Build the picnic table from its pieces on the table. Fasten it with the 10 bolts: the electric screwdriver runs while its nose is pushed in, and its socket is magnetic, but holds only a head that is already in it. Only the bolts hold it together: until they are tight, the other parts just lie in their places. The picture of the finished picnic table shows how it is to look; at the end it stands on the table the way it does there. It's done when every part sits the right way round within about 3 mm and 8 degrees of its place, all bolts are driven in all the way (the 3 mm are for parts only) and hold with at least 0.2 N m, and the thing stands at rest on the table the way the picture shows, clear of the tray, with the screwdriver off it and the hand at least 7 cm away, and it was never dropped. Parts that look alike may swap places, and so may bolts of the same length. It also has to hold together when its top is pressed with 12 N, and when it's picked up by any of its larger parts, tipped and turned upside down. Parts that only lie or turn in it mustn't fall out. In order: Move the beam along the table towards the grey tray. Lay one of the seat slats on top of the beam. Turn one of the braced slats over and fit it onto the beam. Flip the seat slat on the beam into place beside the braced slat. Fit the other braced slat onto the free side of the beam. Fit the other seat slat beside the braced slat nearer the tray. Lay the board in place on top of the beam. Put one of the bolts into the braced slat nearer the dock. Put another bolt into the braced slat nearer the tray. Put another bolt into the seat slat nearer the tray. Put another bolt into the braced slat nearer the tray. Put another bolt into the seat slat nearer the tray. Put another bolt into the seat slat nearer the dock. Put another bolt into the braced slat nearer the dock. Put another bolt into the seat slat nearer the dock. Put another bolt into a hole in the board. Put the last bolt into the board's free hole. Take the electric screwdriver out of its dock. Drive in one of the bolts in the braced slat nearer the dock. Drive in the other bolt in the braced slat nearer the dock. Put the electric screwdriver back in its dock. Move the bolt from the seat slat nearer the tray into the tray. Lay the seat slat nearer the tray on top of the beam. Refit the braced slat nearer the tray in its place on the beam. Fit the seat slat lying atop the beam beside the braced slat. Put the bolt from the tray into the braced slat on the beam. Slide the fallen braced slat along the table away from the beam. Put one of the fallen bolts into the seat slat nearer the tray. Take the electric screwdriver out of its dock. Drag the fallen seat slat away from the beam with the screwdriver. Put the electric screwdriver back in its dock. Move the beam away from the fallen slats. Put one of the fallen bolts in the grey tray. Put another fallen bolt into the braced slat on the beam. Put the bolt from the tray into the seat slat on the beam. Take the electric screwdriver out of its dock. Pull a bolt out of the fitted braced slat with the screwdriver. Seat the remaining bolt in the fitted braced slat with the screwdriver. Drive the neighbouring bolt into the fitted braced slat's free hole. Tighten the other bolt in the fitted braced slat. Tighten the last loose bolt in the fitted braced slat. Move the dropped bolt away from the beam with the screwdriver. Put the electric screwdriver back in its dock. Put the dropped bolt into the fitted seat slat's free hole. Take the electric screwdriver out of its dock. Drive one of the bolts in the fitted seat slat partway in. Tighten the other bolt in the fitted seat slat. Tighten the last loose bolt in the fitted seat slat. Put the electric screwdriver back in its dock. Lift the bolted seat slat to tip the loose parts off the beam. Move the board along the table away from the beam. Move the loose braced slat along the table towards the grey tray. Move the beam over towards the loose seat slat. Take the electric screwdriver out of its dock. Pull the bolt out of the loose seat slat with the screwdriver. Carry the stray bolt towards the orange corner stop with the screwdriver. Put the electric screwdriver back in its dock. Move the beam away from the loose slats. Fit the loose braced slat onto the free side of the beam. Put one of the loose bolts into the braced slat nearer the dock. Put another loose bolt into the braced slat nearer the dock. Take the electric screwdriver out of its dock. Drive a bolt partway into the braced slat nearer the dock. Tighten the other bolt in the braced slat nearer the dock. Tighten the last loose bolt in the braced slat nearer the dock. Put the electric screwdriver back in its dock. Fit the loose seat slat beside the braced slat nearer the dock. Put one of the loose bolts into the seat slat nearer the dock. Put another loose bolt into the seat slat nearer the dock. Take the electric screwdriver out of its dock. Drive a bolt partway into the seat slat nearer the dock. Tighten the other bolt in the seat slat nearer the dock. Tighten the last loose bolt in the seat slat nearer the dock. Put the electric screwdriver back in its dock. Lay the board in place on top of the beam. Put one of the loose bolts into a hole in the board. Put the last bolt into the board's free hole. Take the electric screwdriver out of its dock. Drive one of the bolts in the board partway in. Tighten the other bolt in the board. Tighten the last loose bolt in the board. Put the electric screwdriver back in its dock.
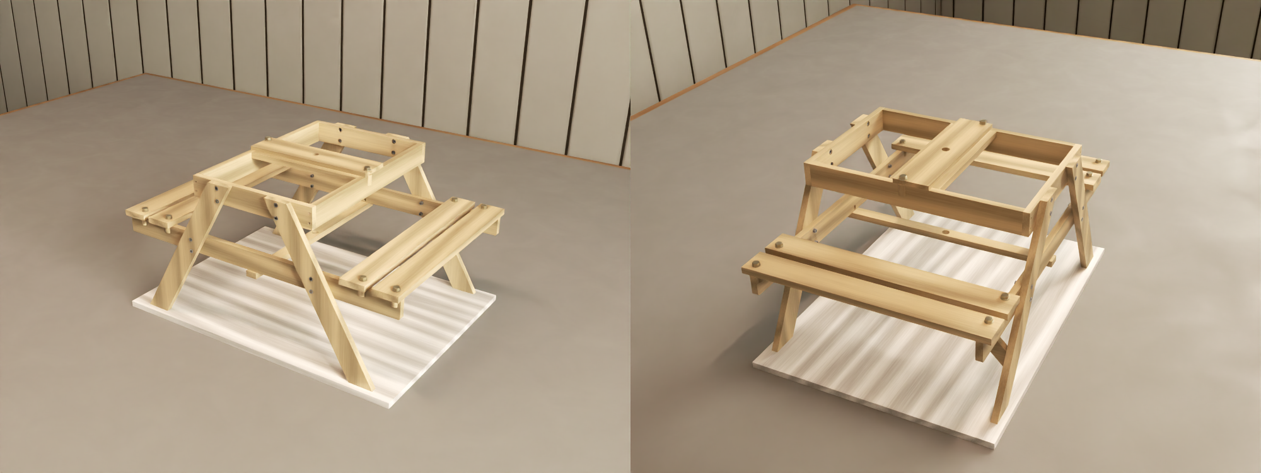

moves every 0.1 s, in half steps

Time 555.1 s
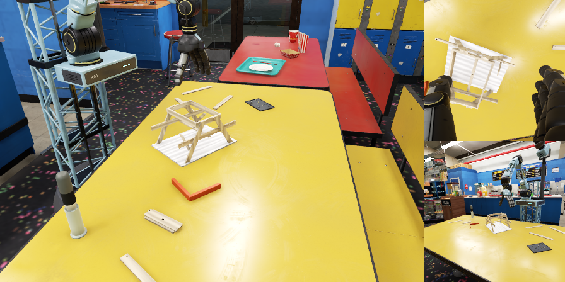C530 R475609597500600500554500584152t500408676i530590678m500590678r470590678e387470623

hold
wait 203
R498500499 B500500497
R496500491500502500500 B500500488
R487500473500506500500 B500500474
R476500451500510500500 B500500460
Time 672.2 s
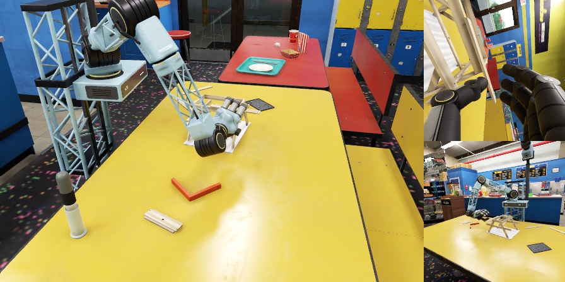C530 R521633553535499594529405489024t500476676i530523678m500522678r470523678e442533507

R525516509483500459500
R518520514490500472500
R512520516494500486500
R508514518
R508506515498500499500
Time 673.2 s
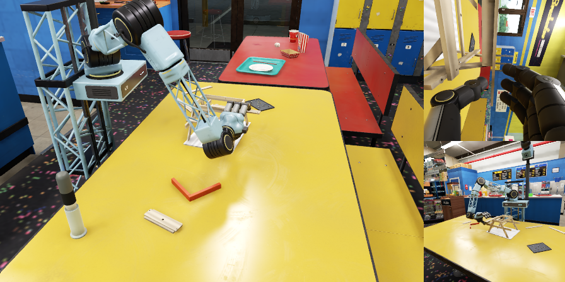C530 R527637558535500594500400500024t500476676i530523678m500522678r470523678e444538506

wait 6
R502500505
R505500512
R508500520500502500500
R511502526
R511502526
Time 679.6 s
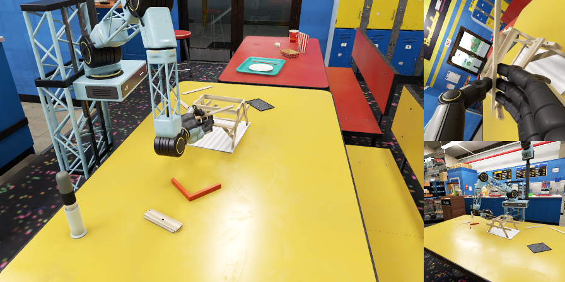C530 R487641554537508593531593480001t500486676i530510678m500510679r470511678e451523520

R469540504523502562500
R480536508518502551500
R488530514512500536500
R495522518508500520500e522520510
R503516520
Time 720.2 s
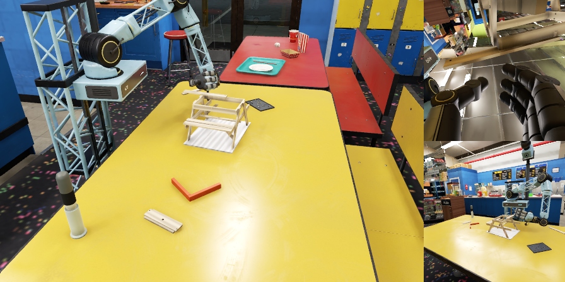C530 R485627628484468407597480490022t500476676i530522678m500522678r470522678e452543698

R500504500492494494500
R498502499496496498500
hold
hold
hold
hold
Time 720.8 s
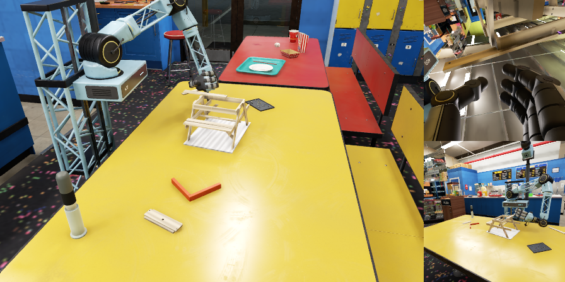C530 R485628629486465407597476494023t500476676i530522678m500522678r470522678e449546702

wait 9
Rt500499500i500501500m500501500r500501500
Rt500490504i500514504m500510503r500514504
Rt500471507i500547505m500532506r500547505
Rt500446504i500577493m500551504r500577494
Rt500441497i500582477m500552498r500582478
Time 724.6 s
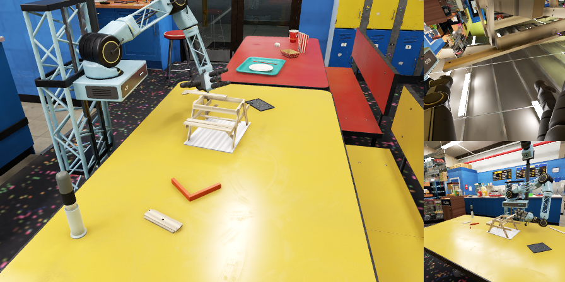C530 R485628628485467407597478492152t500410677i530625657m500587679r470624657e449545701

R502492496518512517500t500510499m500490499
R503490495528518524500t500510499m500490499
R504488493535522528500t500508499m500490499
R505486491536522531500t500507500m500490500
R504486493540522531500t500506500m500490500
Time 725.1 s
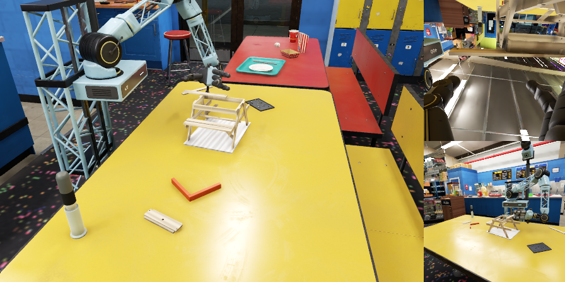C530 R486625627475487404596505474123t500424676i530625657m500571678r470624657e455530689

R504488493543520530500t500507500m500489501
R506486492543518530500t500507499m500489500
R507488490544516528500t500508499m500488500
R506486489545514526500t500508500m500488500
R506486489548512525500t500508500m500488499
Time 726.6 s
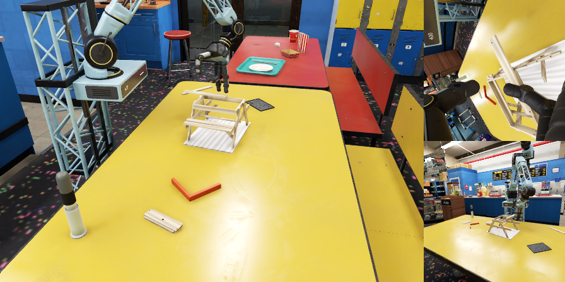C530 R489620621450570450565569531040t500462662i530625657m500526660r470624657e452483626

R502502488551482493500t500507499
R501504485551480489500t500506501
R501504485548478483500t500494503m500498499
R500506487545474479500t500503500m500499500
R499508486541472474500m500501500
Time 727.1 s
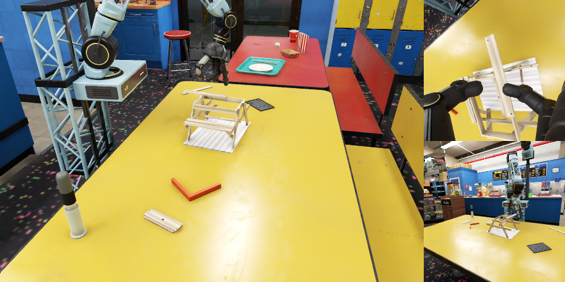C530 R490622618467592482558536573033t500468659i530625657m500524660r470624657e439472610

R499510486536470471500m500501501
R500512487530470469500m500501500
R499516488524472468500t500502500
R498520490518478471500
R499518493511484479500
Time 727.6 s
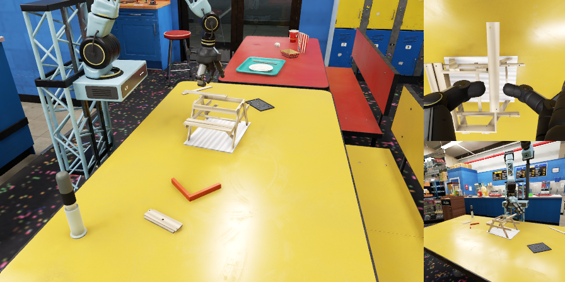C530 R491626615493600500542503591029t500473658i530625657m500525660r470624657e425466601

R500516496507490488500
R501512498504496493500
hold
R500502500
hold
hold
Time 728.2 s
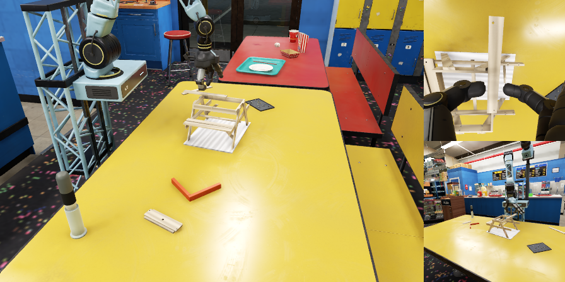C530 R491629615501600505537495593028t500473658i530625657m500525660r470624657e424466599

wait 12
R500506500
R498516499
R497528501
R497534501501498498500
R497532501
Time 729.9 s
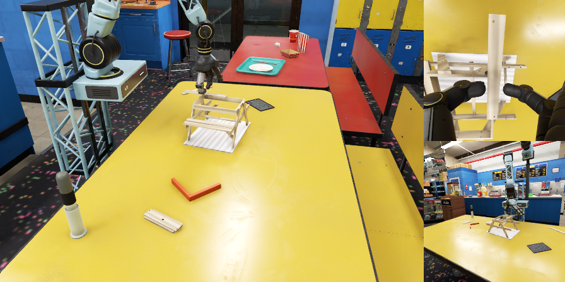C530 R491634615502600505536495593028t500473658i530625657m500525660r470624657e429468598

R498520499
R500510500
R500504500
hold
hold
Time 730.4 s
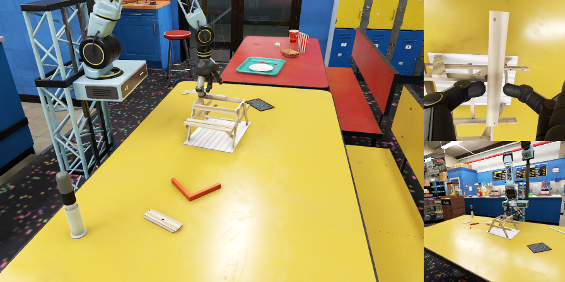C530 R490638615502600505536494593028t500473658i530625657m500525660r470624657e431469598

Rt500501500m500498500
Rt500504500m500495500
hold
Rt500504499m500495500
Rt500504500m500495500
Rm500495500
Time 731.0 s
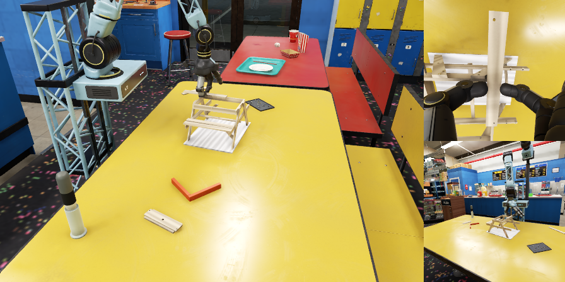C530 R490637615502600505536494593019t500477658i530625657m500519660r470624657e431469598

Rt500499499m500499499
Rt500500498i500497502m500496497r500496504
Rt500501498i500493506r500493506
Rt500503499i500492506m500495499r500493506
Ri500492506r500492506
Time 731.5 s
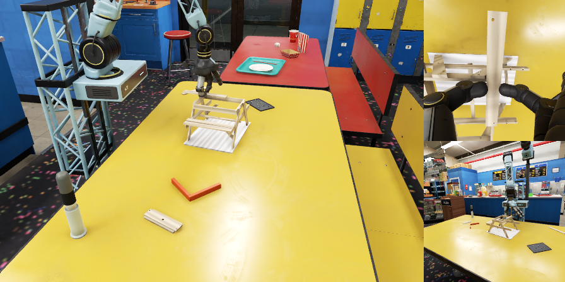C530 R490637615502600505536494593018t500477657i530619662m500518659r470619662e431469598

Ri500492506m500496499r500492506
Ri500492505r500492506
Ri500492505r500492505
Ri500492505r500492505
Ri500493504
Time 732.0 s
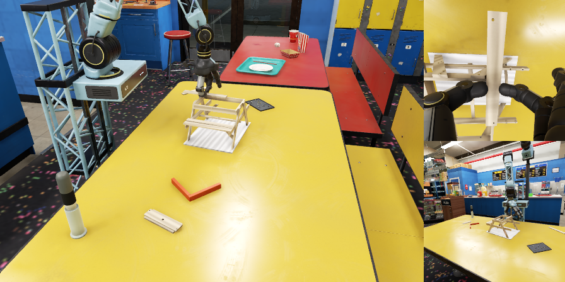C530 R490637615502600505536494593017t500477658i530608669m500518660r470608669e431469598

Ri500493504r500494503
hold
Rr500496502
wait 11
R500500500
R500496500
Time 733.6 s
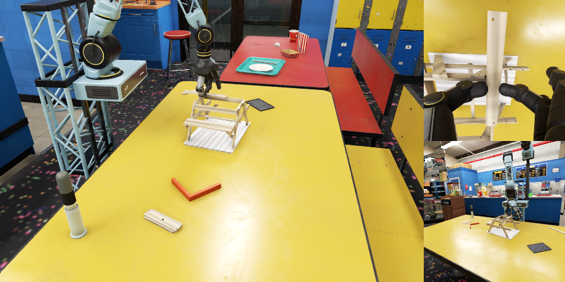C530 R490637615502600505536494593017t500477658i530601673m500518660r470600674e431469598

R500490500
R500480500500504500500t500504499m500495498
R500474500500512500500
R498476499500524500500
R498482499500538500500
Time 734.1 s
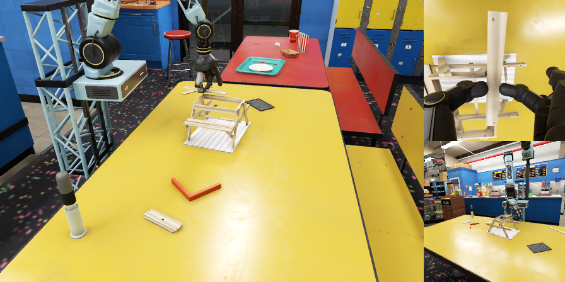C530 R490632615503600505544494589017t500478658i530601673m500518660r470600674e426467599

R498490499500552500500t500503498
R499494502500560500500
R499496502500564500500
R499498502500566500500
R497498501500566500500
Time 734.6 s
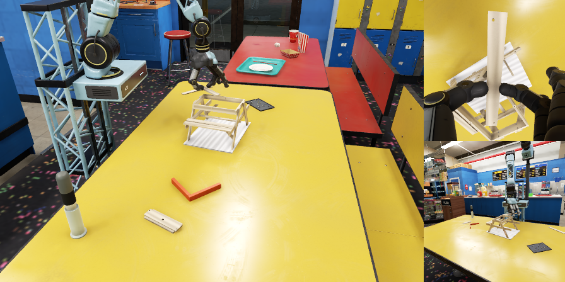C530 R490631615505600503582494557017t500477658i530601673m500518660r470600674e423465605

R497498501500566500500
R497498501500566500500m500494497
R497498501500566500500
R497498501500566500500
R497498501498566499500
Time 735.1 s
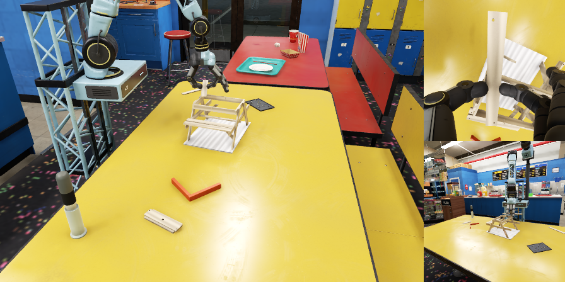C530 R490630615506600500599494491017t500477658i530601673m500518660r470600674e421465611

R498498499498566499500
R497498501500566500500
R497498501500566500500
R499498502500566500500
R499498502500566500500
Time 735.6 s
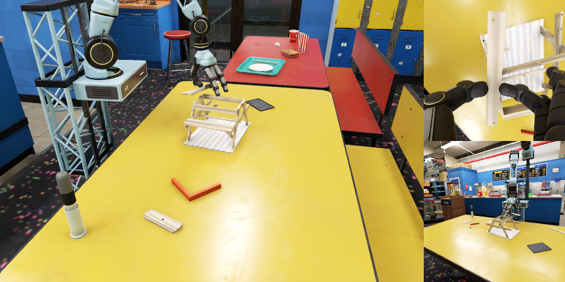C530 R489630615504600496575494434017t500477658i530601673m500518660r470600674e421465617

R498498499500566500500
R497498501498566499500
R499498502498566499500
R499498502500564500500
R498498499500564500500
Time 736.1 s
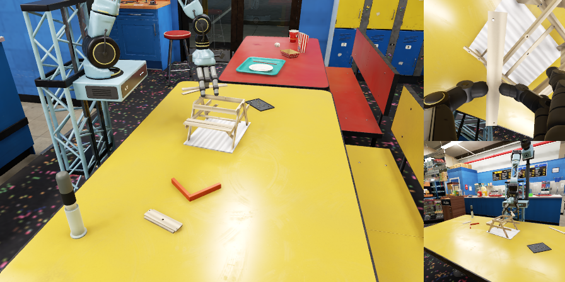C530 R489629615501600494521494402017t500477658i530601673m500518660r470600674e421466622

R498498499500564500500
R497500501500562500500
R498508499500552500500
R499516497500538500500
R501522498498522499500
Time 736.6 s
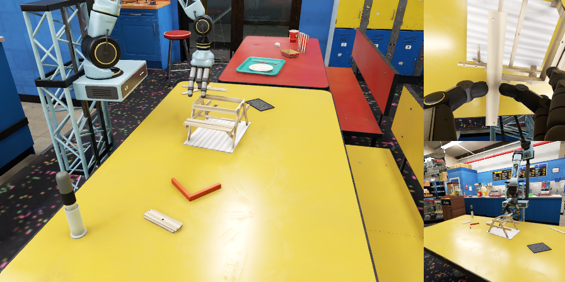C530 R488631615498600494470494405017t500477658i530601673m500518660r470600674e423467627

R500524500500510500500
R499520502500504500500
R500514500
hold
hold
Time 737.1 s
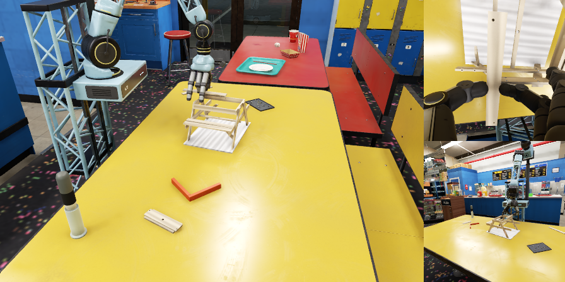C530 R488635615497600494465493407017t500477658i530601673m500518660r470600674e427470629

hold
hold
hold
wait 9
R500502500500502500500
R500504500
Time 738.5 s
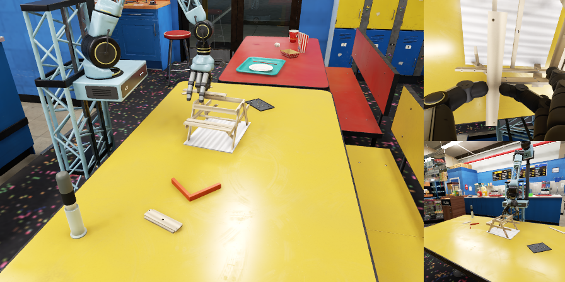C530 R488635615498600494464493407017t500477658i530601673m500518660r470600674e427470629

R502506501
R502508501
R500508500
R500508500
hold
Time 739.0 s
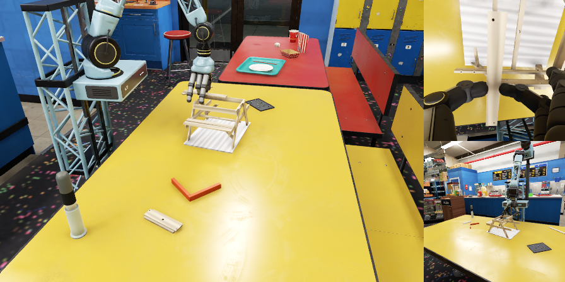C530 R488637615498600494464493407017t500477658i530601673m500518660r470600674e429471630

Rt500503499
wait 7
Rt500502499m500495498
Rt500501500m500498500
Rt500499500m500501500
hold
Rt500498500m500502500
R500502500t500498500
Rt500496500m500504500
Rt500496500i500508496m500506500r500508495
Rt500498500i500515491r500515491
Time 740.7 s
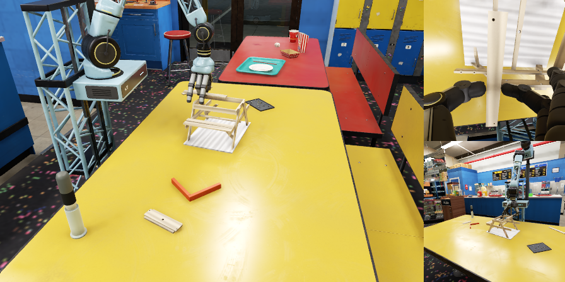C530 R488638615498600494464493407027t500473658i530605672m500523660r470604672e429471630

Rt500499500i500518488m500503500r500516490
R500498500i500514489r500514490
R500490500i500510492r500511492
R500480500i500506495r500508494
R498466499i500504497
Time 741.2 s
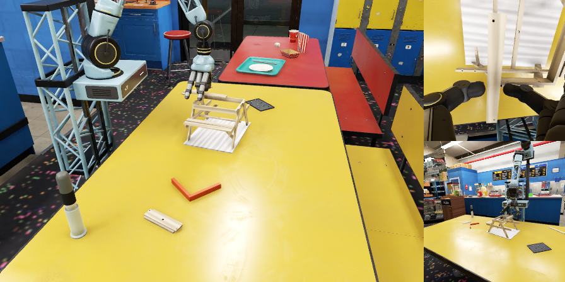C530 R488635615498600494464493407029t500473658i530623658m500525660r470624658e427470630

R498458499
R500464500r500501499
R503476499
R503490499
hold
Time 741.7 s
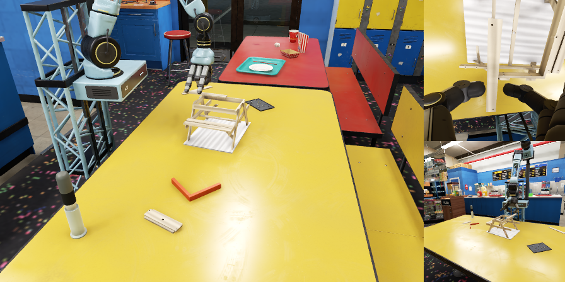C530 R488628615498600494464493407029t500473658i530625657m500525660r470623658e420467627

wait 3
R500498500
hold
R500500500
hold
hold
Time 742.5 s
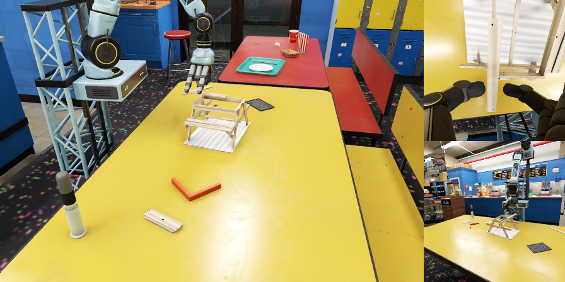C530 R488628615498600494464493407029t500473658i530625657m500525660r470623658e420467627

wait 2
Rt500498502i500499501m500502502r500501499
Rt500487512i500492506m500514511r500493505
Rt500466520i500481514m500538519r500483512
Rt500446517i500472518m500555516r500475516
Rt500451508i500474514m500549506r500482510
Ri500483509
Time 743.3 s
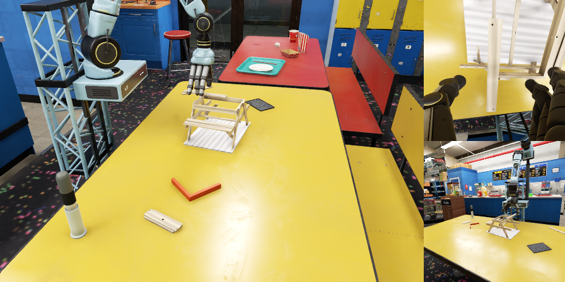C530 R488628615498600494464493407130t500425679i530598675m500578680r470595678e420467627

Rt500483497m500512498r500500499
Ri500497501r500504497
hold
Rt500498499r500505497
hold
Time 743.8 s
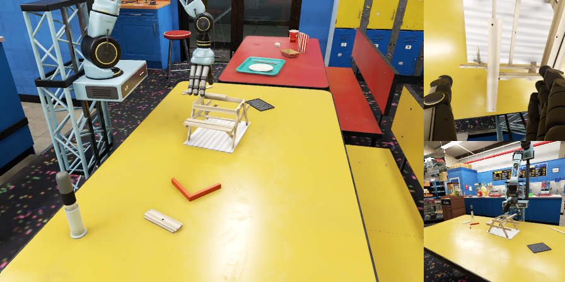C530 R488628615498600494464493407152t500408676i530590678m500590678r470588681e420467627

hold
Rr500505497
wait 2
Rr500505497
Rr500505497
Rr500505497
Rr500507496
Rr500507496
Rr500507496
Rt500502500i500498500m500498500r500503496
R500494500t500505500i500494500m500495500r500500496
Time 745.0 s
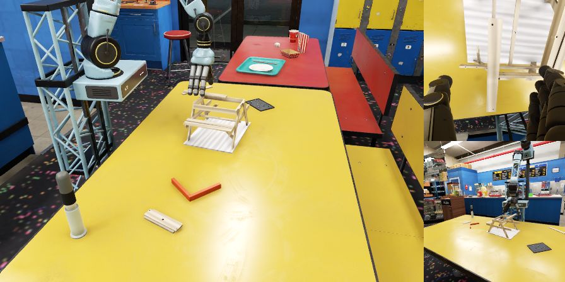C530 R488628615498600494464493407152t500408676i530590678m500590678r470587682e420467627

R500488500t500508500i500491500m500492500r500495497
R500482500497502501500t500510500i500490500m500491500r500493498
R499480502494500503500t500510500i500490500m500490500r500492499
R499484506488500505500t500509499i500490500m500490499r500491499
R500490509483500507500t500507499i500490500m500490499r500490499
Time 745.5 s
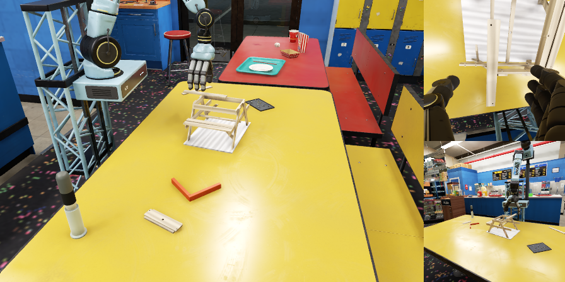C530 R488623616495599488464487408127t500423676i530573678m500573678r470574679e417466628

R502498513476500510500t500506499i500489499m500490499r500490499e510518562
R501502514471500512500t500506500i500489500m500490500r500490500
R502504517469500511500t500507500i500489500m500489500r500490500
R501504514469500511500t500508500i500489500m500489500r500489500
R502506513471500512500t500509500i500488500m500489500r500488500
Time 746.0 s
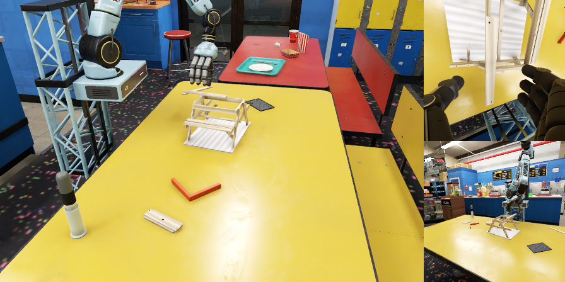C530 R488623619485592463466460415102t500432676i530556678m500557678r470558678e421473646

R503508515471500512500t500510500i500488500m500489500r500488500
R501508514471500512500t500510500i500488500m500488500r500488500
R501508514472500510500t500510500i500488500m500488500r500488500
R501510514472500510500t500510500i500488500m500488500r500488500
R500510516471500512500t500510500i500488500m500488500r500488500
